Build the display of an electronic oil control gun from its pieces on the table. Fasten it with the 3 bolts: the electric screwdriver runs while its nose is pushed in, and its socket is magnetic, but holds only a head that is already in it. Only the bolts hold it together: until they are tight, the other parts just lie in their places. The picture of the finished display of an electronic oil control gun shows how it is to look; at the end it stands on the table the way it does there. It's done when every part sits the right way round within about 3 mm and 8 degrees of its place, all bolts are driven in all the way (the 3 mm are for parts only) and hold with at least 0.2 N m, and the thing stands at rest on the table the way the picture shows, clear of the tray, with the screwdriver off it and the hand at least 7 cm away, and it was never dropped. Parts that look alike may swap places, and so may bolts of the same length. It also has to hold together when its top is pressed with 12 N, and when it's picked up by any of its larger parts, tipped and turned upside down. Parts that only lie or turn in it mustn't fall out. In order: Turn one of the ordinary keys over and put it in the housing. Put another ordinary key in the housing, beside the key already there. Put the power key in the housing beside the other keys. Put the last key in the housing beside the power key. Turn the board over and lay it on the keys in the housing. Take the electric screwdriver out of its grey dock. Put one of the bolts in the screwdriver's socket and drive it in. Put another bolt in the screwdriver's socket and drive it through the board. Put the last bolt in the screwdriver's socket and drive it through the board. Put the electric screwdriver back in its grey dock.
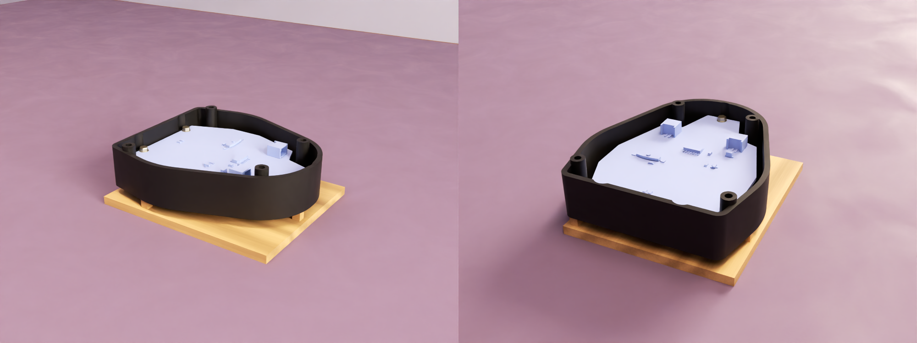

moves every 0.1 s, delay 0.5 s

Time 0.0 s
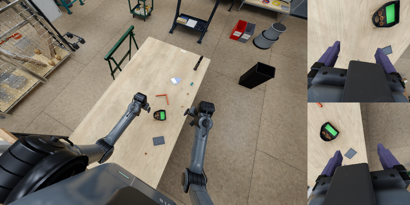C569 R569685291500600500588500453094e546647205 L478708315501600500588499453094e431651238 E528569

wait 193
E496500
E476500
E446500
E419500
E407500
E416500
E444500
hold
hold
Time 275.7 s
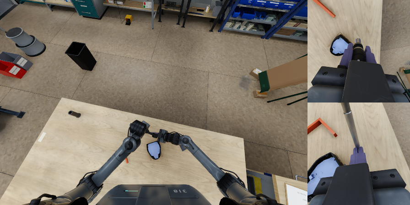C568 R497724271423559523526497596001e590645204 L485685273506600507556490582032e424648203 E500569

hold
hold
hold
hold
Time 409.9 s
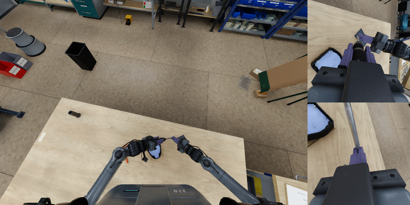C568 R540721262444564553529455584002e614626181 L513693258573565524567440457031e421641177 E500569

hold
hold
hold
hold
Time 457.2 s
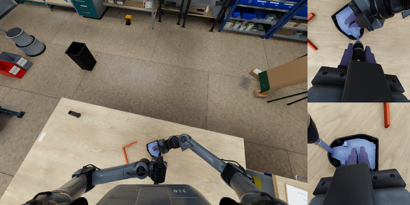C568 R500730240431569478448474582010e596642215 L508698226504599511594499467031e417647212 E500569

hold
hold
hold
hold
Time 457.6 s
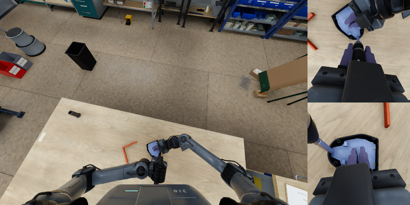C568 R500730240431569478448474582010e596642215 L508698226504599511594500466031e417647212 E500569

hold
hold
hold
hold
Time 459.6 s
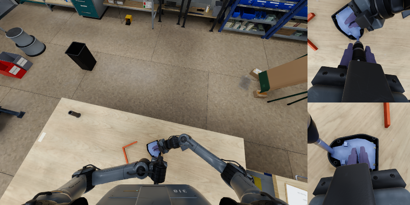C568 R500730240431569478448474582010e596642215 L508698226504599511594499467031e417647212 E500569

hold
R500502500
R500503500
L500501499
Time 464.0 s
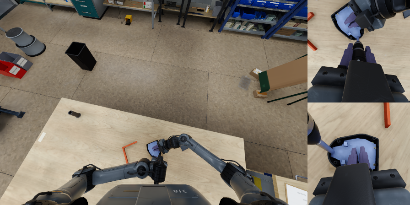C568 R500730240431569478448474582010e596642215 L508699226504599511594500467031e417647212 E500569

hold
hold
hold
hold
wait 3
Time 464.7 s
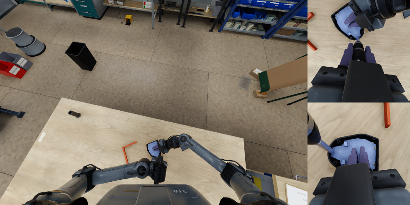C568 R500730240431569478448474582010e596642215 L508699226504599511594500467031e417647212 E500569

hold
hold
hold
hold
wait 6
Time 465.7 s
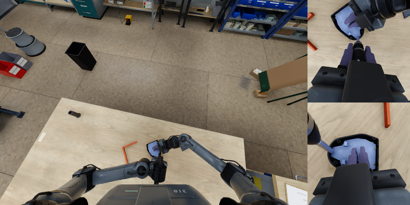C568 R500730240431569478448474582010e596642215 L508699226504599511594500467031e417647212 E500569

hold
hold
hold
hold
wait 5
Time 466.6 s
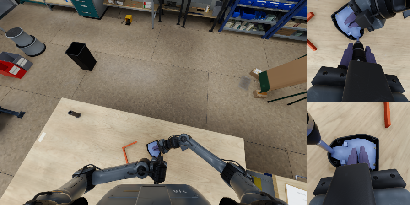C568 R500730240431569478448474582010e596642215 L508699226504599511594500467031e417647212 E500569

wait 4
L500503500
L500502500
L500501500
L500500500
L500498500
L500497500
L500495500
L500493500
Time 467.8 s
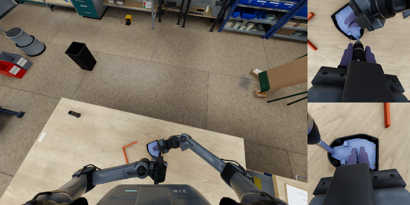C568 R500730240431569478448474582010e596642215 L508699226504599511594500467031e417647212 E500569

L500494500
L500497500
L500498501
hold
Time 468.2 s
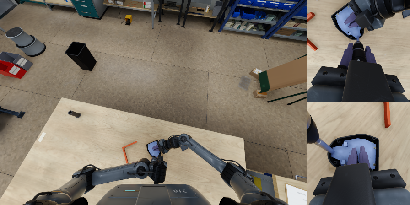C568 R500730240431569478448474582010e596642215 L508698226504599511594500467031e417647212 E500569

L500499500
hold
hold
hold
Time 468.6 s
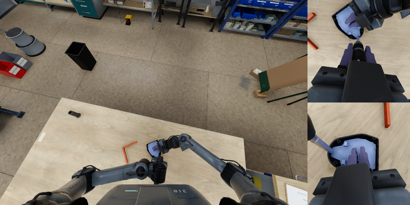C568 R500730240431569478448474582010e596642215 L508696226505599511594499466031e417647211 E500569

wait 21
R500500500 L500497500
R500495500 L500493500
R500486500 L500488500
R500479500 L501484499
R499476500 L501483499e505501489
R500477500 L500484500
R500484500 L500488500
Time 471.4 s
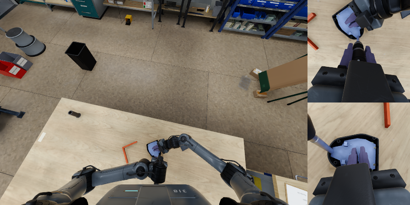C568 R500730240431569478448475582010e596642215 L508696226504599511594499466031e417647211 E500569

R500491500 L500493501
L500497500
R499498500
L500499500
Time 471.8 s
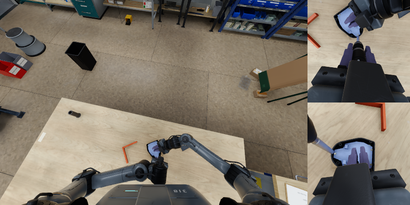C568 R500722241431569478448474582010e600641214 L508689226505599511594499467031e419647207 E500569

R500500500
hold
hold
hold
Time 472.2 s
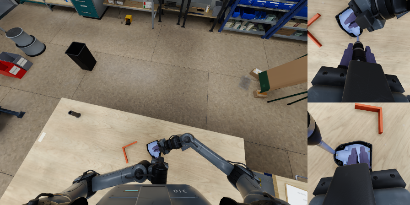C568 R500717240431569478448474582010e602640213 L508686226504599511594499467031e420647206 E500569

hold
hold
hold
hold
hold
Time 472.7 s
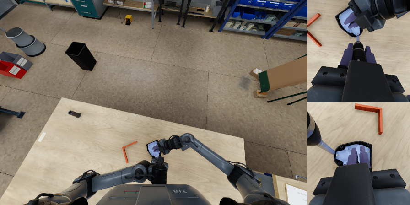C568 R500717240431569478448474582010e602640213 L508686226504599511594499467031e420647206 E500569

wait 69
B501500501
B509497509
R500500501 B522492524
B535487539
B546484550
B552482556
B553482557
B550483554
B543486547
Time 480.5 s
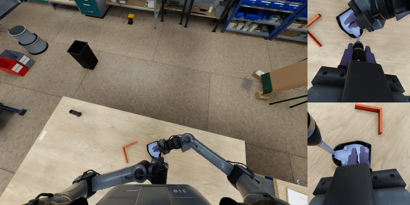C569 R500713236432569476446475580010e603636213 L509683222504599511595499469031e421644201 E500569

B532489536
B519494521
hold
hold
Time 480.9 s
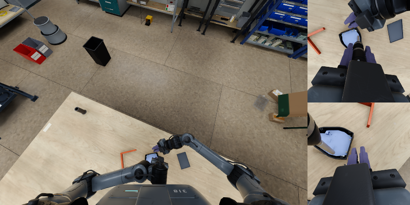C569 R496721243432569476446474580010e598644219 L504690229504599511595499469032e416651206 E500569

hold
hold
hold
hold
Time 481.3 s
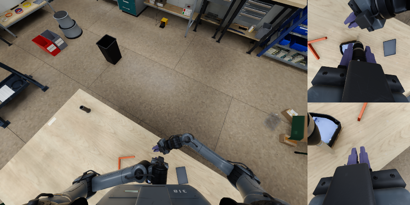C569 R505722239431569478448474581010e607645213 L513692225504599511594499467031e424653203 E500569

hold
hold
hold
hold
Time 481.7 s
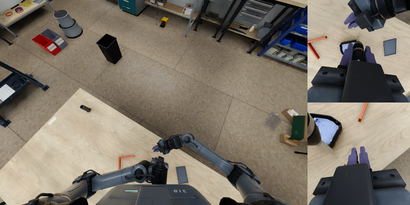C569 R500721234431569478448474582010e602644208 L508690220504599511594499467031e420652200 E500569

hold
hold
hold
hold
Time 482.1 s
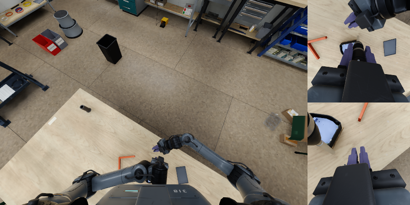C569 R505722239431569478448474582010e607645212 L513692224504599511594499467031e424653204 E500569

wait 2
R500500500500500500530 L499498501
L497497502500499500500
L492495507501497501500
L485494513501495502500
L477495521502492503500
L469496528503490504500
L465496533503488504500
L464497533503488504500
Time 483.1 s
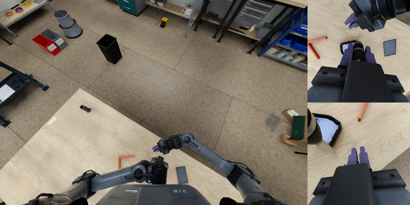C569 R505722239431569478448474582010e607645212 L512691225504599511595499467031e424653203 E500569

L463497533504488504500
L463497533504488504500
L462497532503488504500
L462497531503489504500
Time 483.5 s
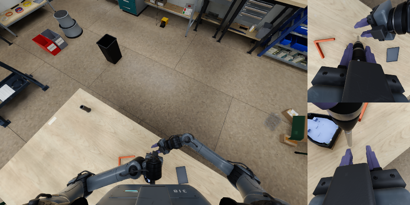C569 R505722239431569478448474582040e607645212 L503689234499599514598504478031e419651203 E500569

L463496531503489503500
L462496530503489502500
L461496529503490502500
L461496529504490503500
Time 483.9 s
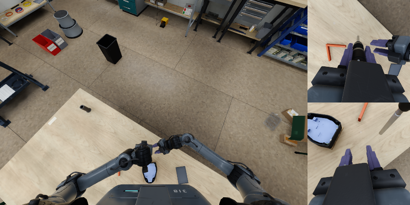C569 R505722239431569478448474582040e607645212 L486688249490598518599510497031e411649203 E500569

L461497529503490502500
L461496529503491501500
L461496528503491501500
L459497528503491502500
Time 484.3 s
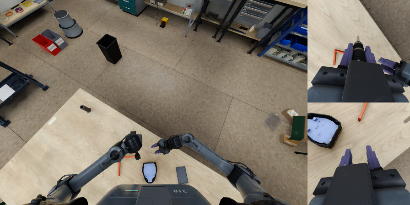C569 R505722239431569478448474582040e607645212 L470687262483597519598514515031e406646200 E500569

L459497527502491501500
L460497526502492500500
L460496526503492500500
L459496526502492500500
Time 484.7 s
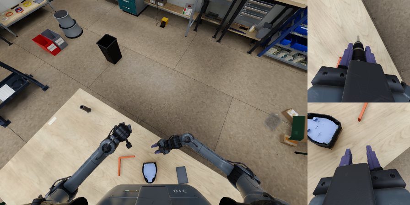C569 R505722239431569478448474582040e607645212 L452686275478595521594515530031e404645197 E500569

L459496525502493500500
L459496524502494499500
L459495524501494499500
L459496523501494498500
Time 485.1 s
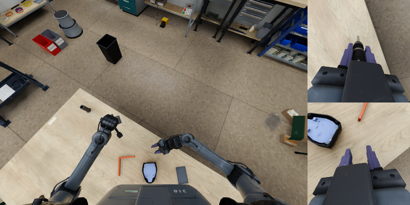C569 R505722239431569478448474582040e607645212 L434685287474595520589515543032e409647196 E500569

L458496523501494498500
L457497521501495498500
L457497521500496498500
L457496520500496497500
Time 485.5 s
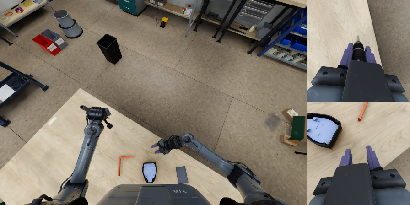C569 R505722239431569478448474582040e607645212 L415683298473594520584513553032e416650200 E500569

L457496520500496496500
L457497519499497496500
L457497518498497496500
L457496517498498496500
